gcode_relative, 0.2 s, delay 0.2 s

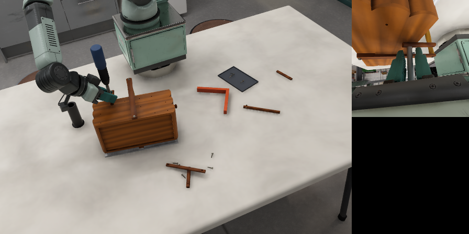R 343 -265 186, -20 65 -74, -96 -28 1, 22. Camera 1240 -337 920, -67 22 -70, 39 92 -8

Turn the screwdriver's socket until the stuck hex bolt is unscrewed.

G91 G1 X-1.9 Y-0.8 Z0.9 A1.2 B0.2 C-5.8 S22.3
